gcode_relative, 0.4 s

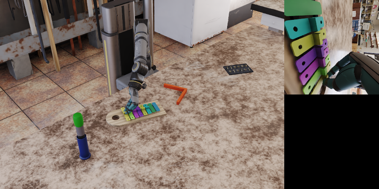R 389 -387 35, -24 -60 -76, 93 -36 0, 0, tips 13 32 105, 14 48 105, 6 37 56. Base. Camera 1356 -1071 967, -63 52 -58, 65 76 -3

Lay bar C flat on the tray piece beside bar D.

G91 G1 X-0.5 Y-0.1 Z-1.3
M100 (thumb) -1.1 -6.0 1.3
M100 (index) -0.8 6.3 1.6
